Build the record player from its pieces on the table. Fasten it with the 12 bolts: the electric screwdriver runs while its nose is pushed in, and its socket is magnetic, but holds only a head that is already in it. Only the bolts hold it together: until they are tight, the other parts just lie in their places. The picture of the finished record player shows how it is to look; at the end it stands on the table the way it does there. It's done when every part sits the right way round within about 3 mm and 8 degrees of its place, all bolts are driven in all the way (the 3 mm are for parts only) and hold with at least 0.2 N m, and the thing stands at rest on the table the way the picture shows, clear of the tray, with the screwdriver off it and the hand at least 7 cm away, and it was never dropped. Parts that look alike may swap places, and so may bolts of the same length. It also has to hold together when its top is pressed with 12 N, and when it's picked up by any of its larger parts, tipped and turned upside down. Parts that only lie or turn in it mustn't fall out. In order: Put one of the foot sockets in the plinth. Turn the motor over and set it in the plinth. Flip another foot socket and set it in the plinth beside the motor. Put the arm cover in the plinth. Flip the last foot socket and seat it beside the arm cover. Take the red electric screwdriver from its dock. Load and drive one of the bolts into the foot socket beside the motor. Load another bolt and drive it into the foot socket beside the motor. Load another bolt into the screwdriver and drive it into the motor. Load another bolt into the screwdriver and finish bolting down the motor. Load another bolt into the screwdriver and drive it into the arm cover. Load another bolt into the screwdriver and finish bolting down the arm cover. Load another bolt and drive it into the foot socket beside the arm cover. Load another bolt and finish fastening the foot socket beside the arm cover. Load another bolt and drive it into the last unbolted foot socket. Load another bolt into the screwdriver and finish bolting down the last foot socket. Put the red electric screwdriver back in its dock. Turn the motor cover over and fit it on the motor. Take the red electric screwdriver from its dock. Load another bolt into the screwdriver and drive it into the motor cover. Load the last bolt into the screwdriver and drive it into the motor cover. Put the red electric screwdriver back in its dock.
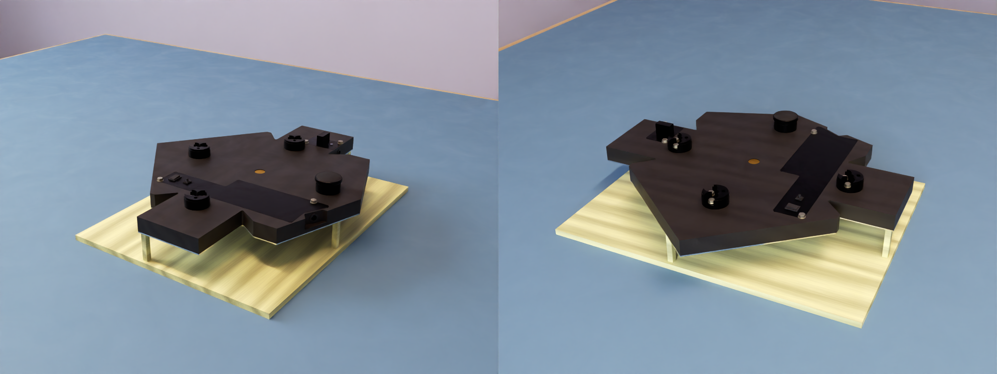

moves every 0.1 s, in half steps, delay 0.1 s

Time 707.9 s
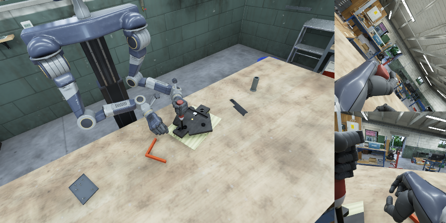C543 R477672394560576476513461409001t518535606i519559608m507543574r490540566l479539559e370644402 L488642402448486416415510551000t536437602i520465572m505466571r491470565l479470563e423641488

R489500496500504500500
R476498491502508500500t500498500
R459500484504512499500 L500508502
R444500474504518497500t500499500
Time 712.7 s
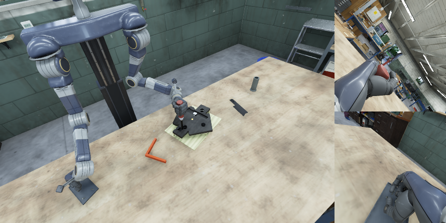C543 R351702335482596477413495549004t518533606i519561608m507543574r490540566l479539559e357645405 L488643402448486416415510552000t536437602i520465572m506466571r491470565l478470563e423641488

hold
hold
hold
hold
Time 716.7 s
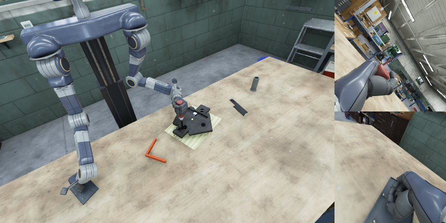C543 R353708334482595476413496549000t518541606i519552609m507543574r490540566l479539559e358645403 L488643402448486416415510552000t536437602i520465572m505466571r491469565l478470563e423641488

Rt500504497i501493496r500500497l501500497
Rm500500497
Ri501495497m500500497r500500497l501500498
Rm500500497r500500497l500500498
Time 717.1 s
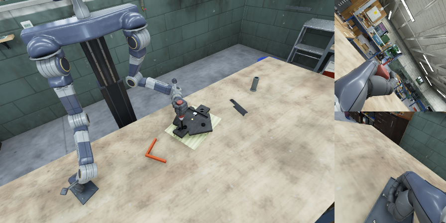C543 R352708334482595476413496550000t518541605i519551608m507544571r490540563l480539556e358645403 L488643402448486416415510552000t536437602i520465572m505466571r491469565l478470563e423641488

Rm500500497l500500498
Rm500500497r500500497l500500498
Rm500500497l500501498e543504518
Rm500500497r500501497l500501498 Lm500488487
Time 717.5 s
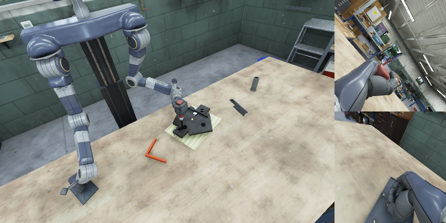C543 R352708334482595476413496550000t518541605i519551607m507544567r490540559l479539554e360645403 L488643402448486416415510552000t536437602i520465572m505466571r491469565l478470563e423641488

R499500504m500500497l500501498
R498494502
R498488500m500501498r499501498l500501499
R498486500
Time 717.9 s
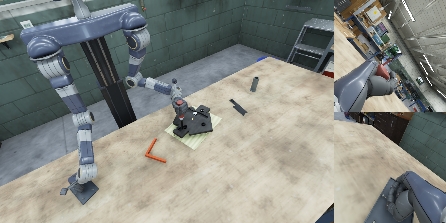C543 R352707334482595476413496549000t517541605i519551608m507544564r490541557l479541552e363645405 L488643402448486416415510551000t536437602i520465572m505466571r491469565l478470563e423641488

R500490502r499501499l500501499
Rr500502499
hold
hold
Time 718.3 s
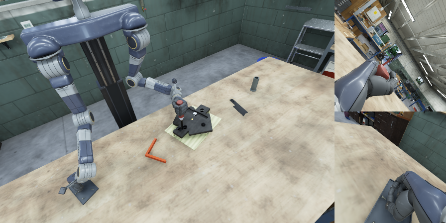C543 R352706334482595476413496550000t517541605i519551608m507545563r490543556l478542551e363645405 L488643402448486416415510552000t536437602i520465572m505466571r491469565l478470563e423641488

hold
hold
hold
Lm500488488
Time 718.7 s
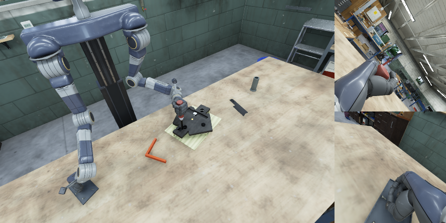C543 R352706334482595476413496550000t517541605i519551608m507545563r490543556l478542551e363645405 L488643402448486416415510552000t536437602i520465572m505466571r491469565l478470563e423641488

Lr499487488
hold
hold
hold
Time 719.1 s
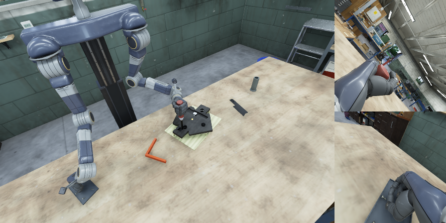C543 R352706334482595476413496550000t517541605i519551608m507545563r490543556l478542551e363645405 L488643402448486416415510552000t536437602i520465572m506466571r491469565l478470563e423641488

hold
hold
hold
hold
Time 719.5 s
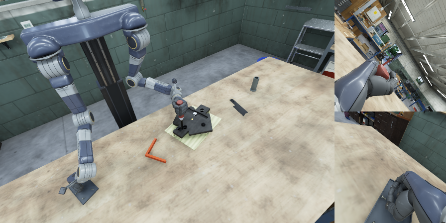C543 R352706334482595476413496550000t517541605i519551608m507545563r490543556l478542551e363645405 L488643402448486416415510552000t536437602i520465572m506466571r491469565l478470563e423641488

hold
hold
hold
hold
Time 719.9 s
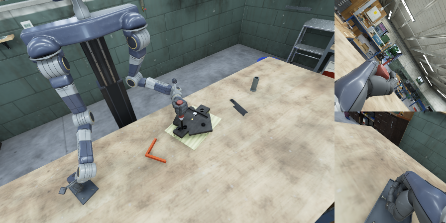C543 R352706334482595476413496550000t517541605i519551608m507545563r490543556l478542551e363645405 L488643402448486416415510552000t536437602i520465572m506466571r491469565l478470563e423641488

hold
hold
hold
Lm500488487
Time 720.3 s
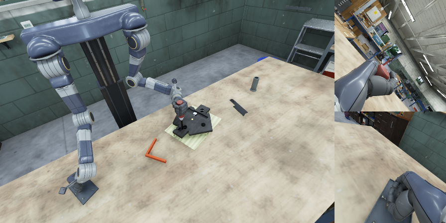C543 R352706334482595476413496550000t517541605i519551608m507545563r490543556l478542551e363645405 L488643402448486416415510552000t536437602i520465572m506466571r491469565l478470563e423641488

hold
hold
hold
hold
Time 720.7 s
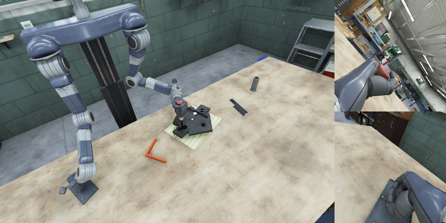C543 R352706334482595476413496550000t517541605i519551608m507545563r490543556l478542551e363645405 L488643402448486416415510552000t536437602i520465572m506466571r491469565l478470563e423641488

Lr498488487
hold
hold
hold
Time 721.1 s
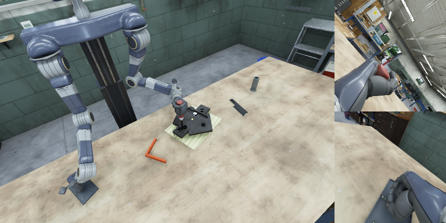C543 R352706334482595476413496550000t517541605i519551608m507545563r490543556l478542551e363645405 L488643402448486416415510552000t536437602i520465572m506466571r491470565l478470563e423641488

hold
hold
hold
Lr499487488
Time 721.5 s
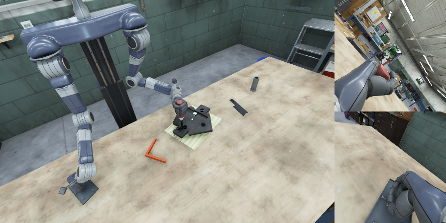C543 R352706334482595476413496550000t517541605i519551608m507545563r490543556l478542551e363645405 L488643402448486416415510551000t536437602i520465572m506466571r491470565l478470563e423641488

hold
hold
hold
hold
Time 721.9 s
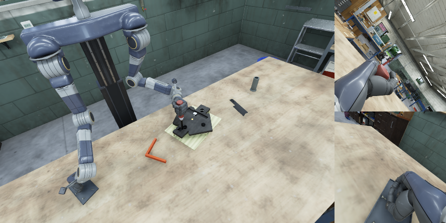C543 R352706334482595476413496550000t517541605i519551608m507545563r490543556l478542551e363645405 L488643402448486416415510552000t536437602i520465572m506466571r491469565l478470563e423641488

hold
Li501491485
hold
hold
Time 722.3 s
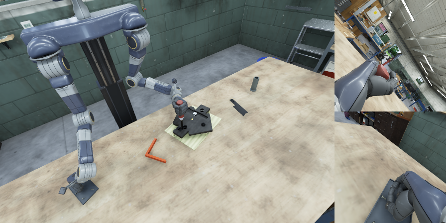C543 R352706334482595476413496550000t517541605i519551608m507545563r490543556l478542551e363645405 L488643402448486416415510552000t536437602i519465572m506466571r491469565l478470563e423641488

Lm499488488
hold
hold
hold
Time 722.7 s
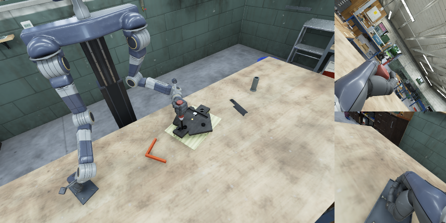C543 R352706334482595476413496550000t517541605i519551608m507545563r490543556l478542551e363645405 L488643402448486416415510552000t536437602i519465572m505466571r491469565l478470563e423641488

hold
hold
hold
hold
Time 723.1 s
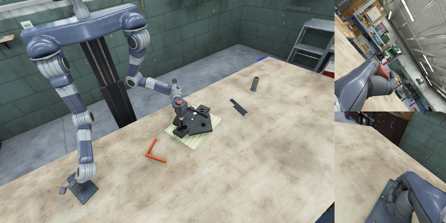C543 R352706334482595476413496550000t517541605i519551608m507545563r490543556l478542551e363645405 L488643402448486416415510552000t536437602i519465572m505466571r491469565l478470563e423641488

hold
Lm500488487
hold
hold
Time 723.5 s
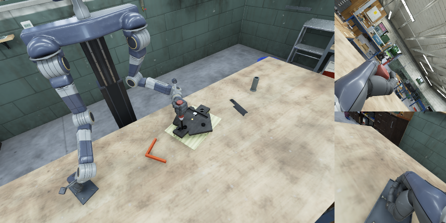C543 R352706334482595476413496550000t517541605i519551608m507545563r490543556l478542551e363645405 L488643402448486416415510552000t536437602i519465572m505466571r491469565l478470563e423641488

hold
hold
Li502491485
hold
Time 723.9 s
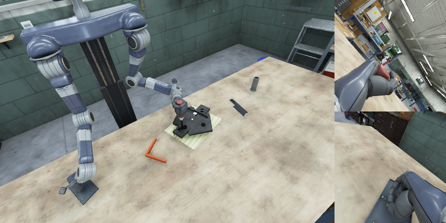C543 R352706334482595476413496550000t517541605i519551608m507545563r490543556l478542551e363645405 L488643402448486416415510552000t536437602i519465572m505466571r491469565l478470563e423641488

hold
hold
hold
hold
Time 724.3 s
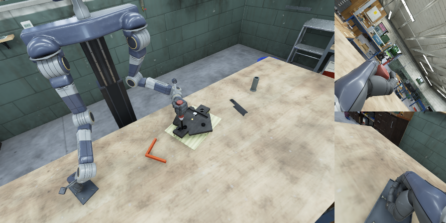C543 R352706334482595476413496550000t517541605i519551608m507545563r490543556l478542551e363645405 L488643402448486416415510552000t536437602i520465572m505466571r491469565l478470563e423641488

hold
hold
hold
hold
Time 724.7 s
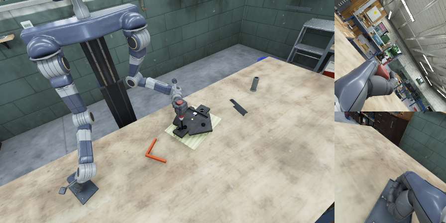C543 R352706334482595476413496550000t517541605i519551608m507545563r490543556l478542551e363645405 L488643402448486416415510552000t536437602i520465572m505466571r491469565l478470563e423641488

hold
hold
hold
hold
